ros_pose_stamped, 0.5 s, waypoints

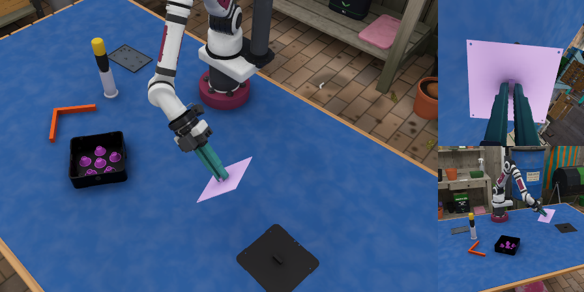R 344 301 154, -4 72 -70, -40 63 67, 7. Camera 776 697 961, -47 -44 -77, -68 73 0
pose: {position: {x: 0.3437, y: 0.3007, z: 0.1538}, orientation: {x: -0.196, y: 0.900, z: 0.385, w: 0.060}}
gripper: {position: 0.0065}

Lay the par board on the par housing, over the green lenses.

pose: {position: {x: 0.3835, y: 0.1741, z: 0.2023}, orientation: {x: 0.034, y: 0.854, z: 0.472, w: 0.215}}
gripper: {position: 0.0000}
